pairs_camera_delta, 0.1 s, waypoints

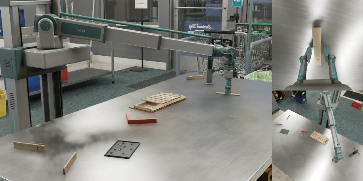R 533 7 2206, 1 97 24, 36 -23 90, 38. Base. Camera 578, -1 -97 -25

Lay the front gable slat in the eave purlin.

position x=+0 y=+0 z=+0 rotation rx=+0.4 ry=+0.2 rz=+0.0 grip=-18 | base forward=+0 left=+1 turn_left=+0.0
